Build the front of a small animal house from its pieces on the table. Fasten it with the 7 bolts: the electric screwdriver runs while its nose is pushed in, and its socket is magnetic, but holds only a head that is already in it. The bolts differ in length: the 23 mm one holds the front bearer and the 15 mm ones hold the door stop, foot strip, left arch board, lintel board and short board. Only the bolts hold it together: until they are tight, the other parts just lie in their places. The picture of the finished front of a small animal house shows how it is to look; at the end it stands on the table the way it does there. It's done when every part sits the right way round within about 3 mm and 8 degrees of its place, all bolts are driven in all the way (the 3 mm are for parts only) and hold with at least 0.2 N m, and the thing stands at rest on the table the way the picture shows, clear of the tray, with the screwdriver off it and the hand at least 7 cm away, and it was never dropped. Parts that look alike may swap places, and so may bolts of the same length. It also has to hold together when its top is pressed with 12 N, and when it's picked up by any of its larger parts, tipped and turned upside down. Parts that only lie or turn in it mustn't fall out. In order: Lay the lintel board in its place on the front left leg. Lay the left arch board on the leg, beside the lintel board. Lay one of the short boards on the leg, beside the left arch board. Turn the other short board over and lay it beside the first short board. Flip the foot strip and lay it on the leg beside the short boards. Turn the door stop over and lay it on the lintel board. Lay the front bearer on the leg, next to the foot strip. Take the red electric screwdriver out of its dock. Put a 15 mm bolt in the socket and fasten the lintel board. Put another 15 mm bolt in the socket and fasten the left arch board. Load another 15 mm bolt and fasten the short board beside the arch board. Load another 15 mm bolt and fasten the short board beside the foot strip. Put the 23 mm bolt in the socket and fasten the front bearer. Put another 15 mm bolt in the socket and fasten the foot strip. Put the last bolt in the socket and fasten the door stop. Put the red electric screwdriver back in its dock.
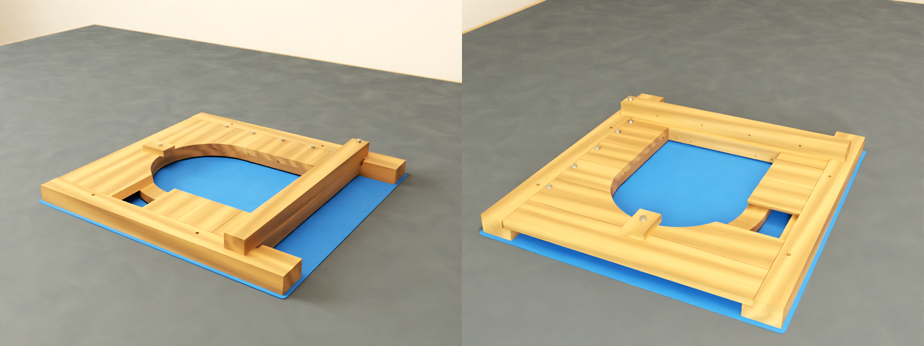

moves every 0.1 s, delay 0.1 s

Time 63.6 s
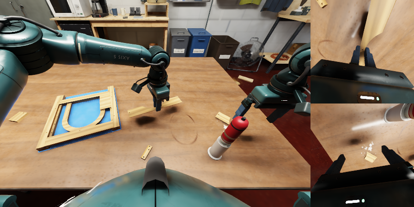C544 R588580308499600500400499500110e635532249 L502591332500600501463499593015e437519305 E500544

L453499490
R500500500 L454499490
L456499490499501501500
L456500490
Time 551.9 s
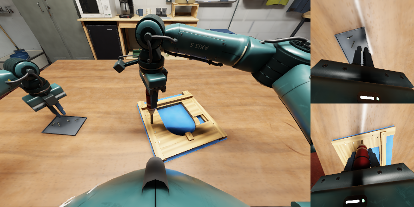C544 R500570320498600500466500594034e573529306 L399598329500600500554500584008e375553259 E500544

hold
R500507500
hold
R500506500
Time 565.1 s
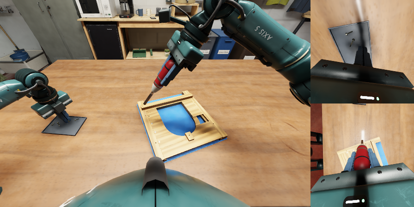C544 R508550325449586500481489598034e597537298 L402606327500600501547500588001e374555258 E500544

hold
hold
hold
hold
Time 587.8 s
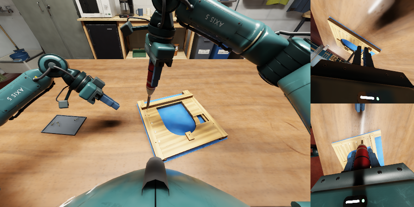C544 R499555329486599499469496595034e574526305 L465580324562578501455535582008e383563271 E500544

R493509502501498493500 L464506498484477510500
R495508501501499496500e491493500 L464507497485477511500
R498505501 L465507497486476511500
R500502500 L465507496488475511500
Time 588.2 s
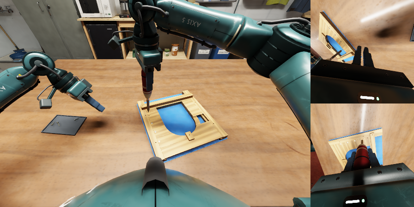C544 R496560330498600500466500594034e566521305 L449584323549587500426542552008e379557265 E500544

L464507497489475511500
R500499500 L464507497489475511500
R500499500 L464508497490474511500
L464508498492474510500
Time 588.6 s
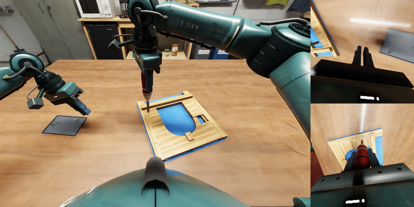C544 R496561330498600500466500594034e566522306 L433587322534594500407534512008e375553260 E500544

L464507498493474510500
L464507497493473511500
L464507496495473511500
L464507496496474511500
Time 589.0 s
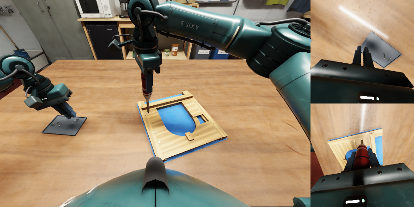C544 R496561330498600500466500594034e566522306 L418591321519598500406518470008e372550255 E500544

L466508497497474510500
L470509498498477509500
L477510498499482507500
L484509498499488505500
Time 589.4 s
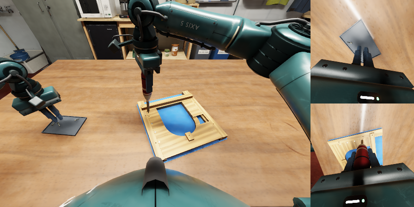C544 R496561330498600500466500594034e566522306 L403594320504600500423503436008e371548251 E500544

L492508499500494503500
L498506500500498501500
hold
hold
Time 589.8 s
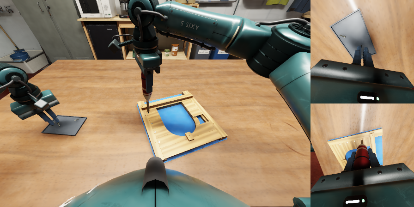C544 R496561330498600500466500594034e566522306 L398598319499600499431499427008e370548250 E500544

hold
hold
L500500500
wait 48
R500500500
R500502500
R501506500
R501507500
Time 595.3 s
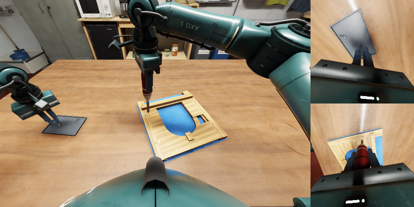C544 R496562330498600500466500594034e566522306 L398598319499600499431499428008e371548250 E500544

R501507500
R500506500
R500504500
R500502500
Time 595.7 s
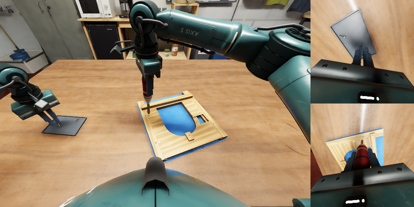C544 R496565330498600500466499594034e567524306 L398598319499600499431499428008e371548250 E500544

R500501500
R500501500
R500501499
R500501500
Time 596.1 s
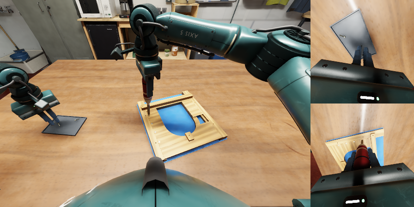C544 R496566330498600500466500594034e567524306 L398598319499600499431499428008e371548250 E500544

hold
hold
hold
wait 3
Re498504500
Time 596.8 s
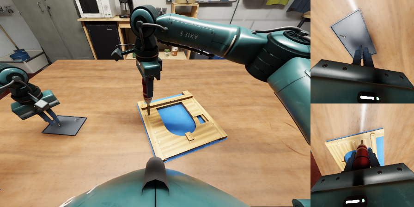C544 R496567330498600500466500594034e567524306 L398598319499600499431499428008e371548250 E500544

Le500501500
hold
R500500500
R500505500
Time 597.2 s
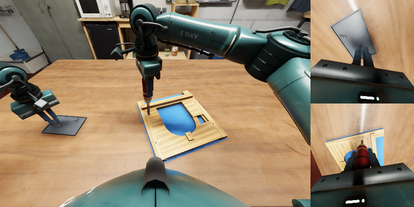C544 R496567330498600500466499594034e567525306 L398597319499600499431499428008e370548250 E500544

R500506500
R500506499
R500506500
R500507500
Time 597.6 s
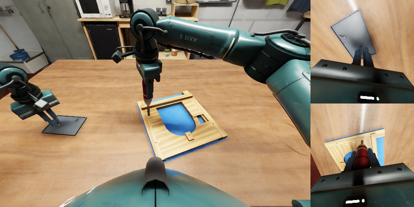C544 R496569330498600500466499594034e567526306 L398597319499600499431499428008e370548250 E500544

hold
R500505500
hold
R500506500
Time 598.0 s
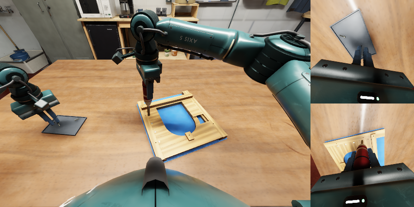C544 R496569330498600500466499594034e567526307 L398598319499600499431499428008e371548250 E500544

hold
hold
R500506501499500499500
hold
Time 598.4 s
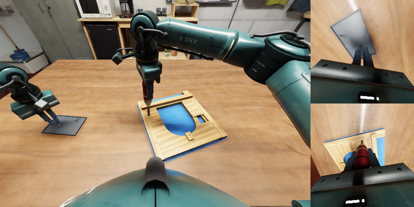C544 R496569330498600500466499594034e567526307 L398598319499600499431499428008e371548250 E500544

hold
hold
R501506500
hold
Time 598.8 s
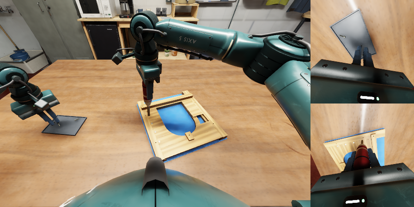C544 R496570330498600500466500594034e567526307 L398598319499600499431499428008e371548250 E500544

hold
R500506500
hold
hold
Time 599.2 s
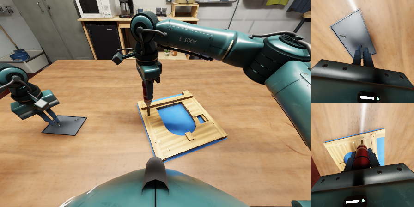C544 R496570331498600500466500594034e567526307 L398597319499600499431499428008e371548250 E500544

R501506500
hold
hold
R500506500
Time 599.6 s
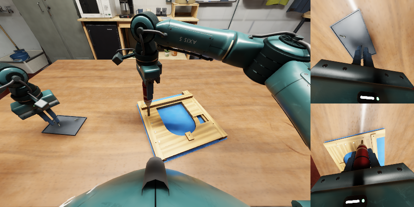C544 R496570330498600500466500594034e567527307 L398597319499600499431499428008e371548250 E500544

hold
hold
R501506500
hold
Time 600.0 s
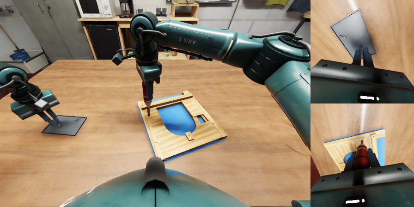C544 R496570330499600500466500594034e567527307 L398597319499600499431499428008e371548250 E500544

hold
R500506500
hold
hold
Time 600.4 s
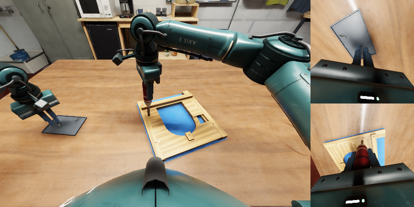C544 R496570331498600500466500594034e567527307 L398597319499600499431499428008e371548250 E500544

R501506500
hold
hold
R500506500
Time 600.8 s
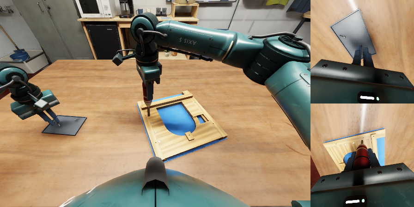C544 R496570330498600500466500594034e567527307 L398597319499600499431499428008e371548250 E500544

hold
hold
R501506500
hold
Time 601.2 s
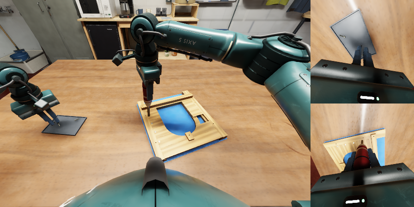C544 R496571330499600500466500594034e567527307 L398597319499600499431499428008e371548250 E500544

R501507500
R500506500
hold
hold
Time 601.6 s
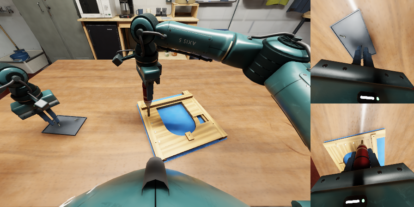C544 R496571330499600500465500594034e567527307 L398597319499600499431499428008e371548250 E500544

R501507500500501500500
hold
R500506500
R500506500
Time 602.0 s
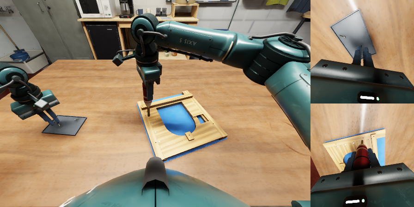C544 R496571330498600500466500594034e567527307 L398597319499600500431499428008e370548250 E500544

hold
hold
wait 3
Re499513502
hold
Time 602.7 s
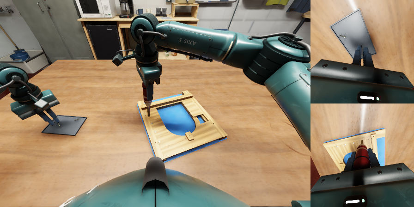C544 R496571330498600500466500594034e567527307 L398597319499600500431499428008e371548250 E500544

hold
hold
hold
hold
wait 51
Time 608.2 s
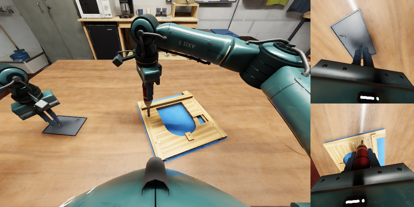C544 R496571330498600500466500594034e567530307 L398598319499600499431499428008e371548250 E500544

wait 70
L499502501
R500505500 L498505503
R500503500 L497510504500499500500
R500500500 L496513505
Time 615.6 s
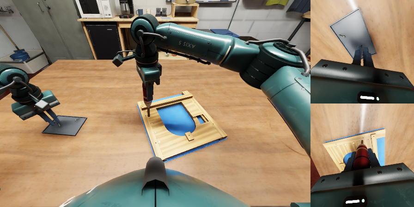C544 R496571330498600500466500594034e567530307 L398599320499600499431499428008e371548250 E500544

R501496500 L496513504
R501492500 L498512503
R501484499500500501500 L499509502
R502477499500501502500 L499506501
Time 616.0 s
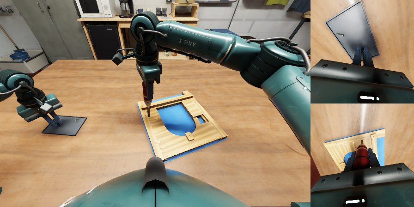C544 R496570330498600499466500594034e567529307 L397604321499600499432499427008e371550250 E500544

R505477498500502506500 L500504500
R508480497500502510500 L501503500500500500503
R511482495499503514500 L501501500500500500503
R513485494499504516500 L501501500500500500497
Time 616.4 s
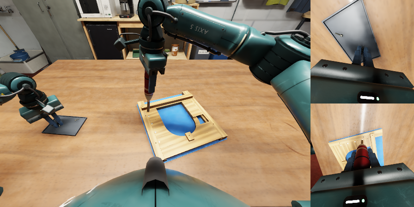C544 R498560329489599500468497595034e572526306 L396606322499600499432499427010e371550251 E500544

R514486494499504517500
R514486494498504518500
R512487495498503516500 L499501500
R511489496499503514500 L498501501
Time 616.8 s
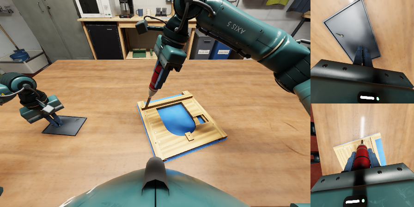C544 R504554327464593500476491597034e588532302 L397606322499600500432499427004e371551251 E500544

R508491496499502510500 L497501502
R505494498499501506500 L497501501500500500495
R502497499499500503500
R501499500
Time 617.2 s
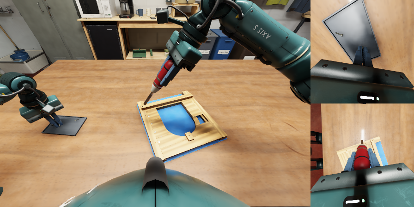C544 R508550325450587500481489597034e597536298 L396606322500600499431499427003e371551251 E500544

hold
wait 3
L500501500
hold
Re498507501 Le502512500
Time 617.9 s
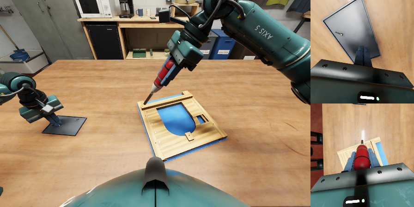C544 R508550325449586499480489598034e597536298 L396606322499600499432499427001e371551251 E500544

hold
hold
hold
hold
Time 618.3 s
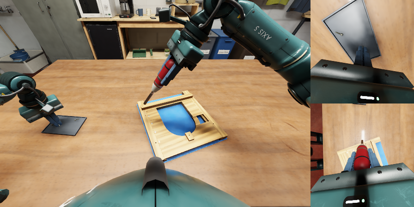C544 R508550325449586499481489598034e596537299 L396606322499600499432499427001e372553251 E500544

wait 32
L500499500
L500495500
L502489500
L504482501500502499500
L509480502501507497500
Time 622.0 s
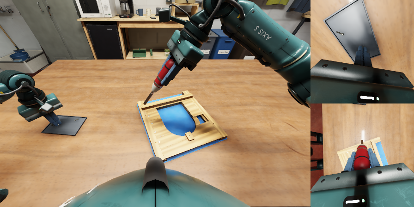C544 R508550325449586499480490598034e596537298 L396604322499600499432499427001e372553251 E500544

L515481501501513495500
L524485501501518493500
L531490501502523491500
R500499500 L535493502503527489500
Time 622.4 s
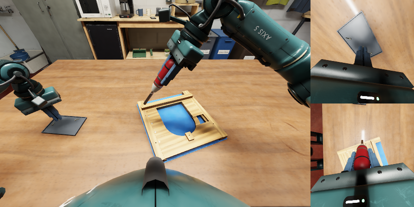C544 R508550325449586499480489598034e596537299 L403596323506600500420505441001e372553253 E500544

L538493502505528488500
L538493502506528488500
L538493501507528489500
L538493501508527489500
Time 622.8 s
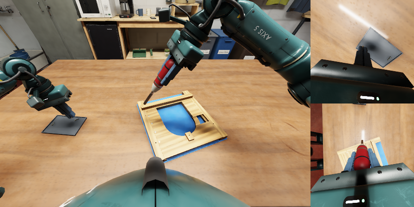C544 R508550325449586499480490598034e596537299 L419593323523597500405523479001e374555257 E500544

L538493502509526488500
L537493502510526488500
L537493501512526489500
L537492501513525489500
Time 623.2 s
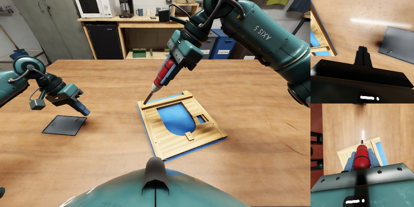C544 R508550325449586499480489598034e596537299 L436589324540592500410539522001e377559261 E500544

L537492501514525488500
L537492501515524488500
L537492501516523489500
L538492501517523489500
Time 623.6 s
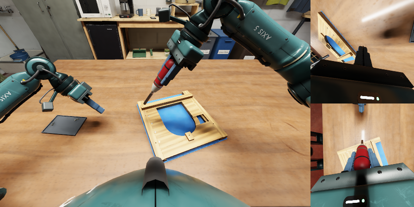C544 R508550325449586499480489598034e596537298 L452586324555584500434543561001e381564266 E500544

L538492501518522488500
L537492501519521488500
L536491501520520488500
L535492501520519489500
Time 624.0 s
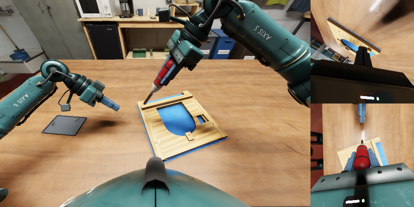C544 R508550325449586499480489598034e596537299 L468582325569573500466531589001e387571270 E500544

L535494501520517490500
L532496500517514491500
L526498500513510493500
L518500500508506496500
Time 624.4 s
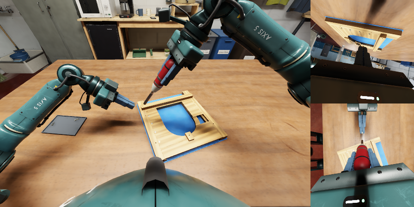C544 R508550325449586499480490598034e596537299 L484580325579561500494507600001e394577274 E500544

L511503499
L505503500501501499500
hold
L500500500
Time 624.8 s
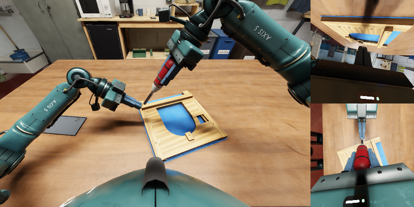C544 R508550325449586499480489598034e596537299 L489580325582558500501499600001e397580275 E500544

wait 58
L501500500
L502501500
L504501500
L505500500
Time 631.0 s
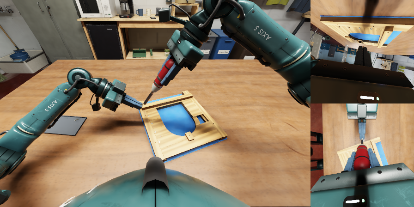C544 R508550325449586499480489598034e596537299 L490581325582558500501499600001e397580276 E500544

L505498501
L504497500
L502497500
L502496500
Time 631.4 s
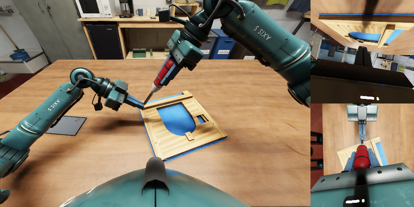C544 R508550325449586499480490598034e596537298 L492580325582558500500500600001e399580277 E500544

L503495500
L504494500
L503494500
L503495500
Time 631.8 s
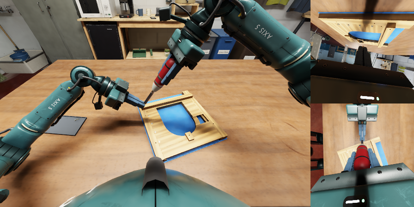C544 R508549325450586499480489598034e596537298 L492579325581558500500500600001e399579278 E500544

hold
R499502500500500501500
L501497499
R498502499 L500499499
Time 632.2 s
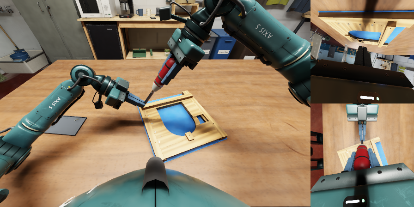C544 R508549325449586499480489597034e597537298 L492579325581558500500500600001e399579278 E500544

L500501500
L500501500
L499501500
hold
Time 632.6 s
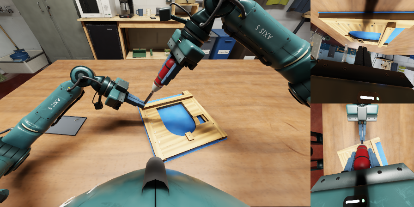C544 R508549325449586500481489597034e597537298 L492579325582558500501500600001e399579278 E500544

hold
hold
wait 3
Le493491502
hold
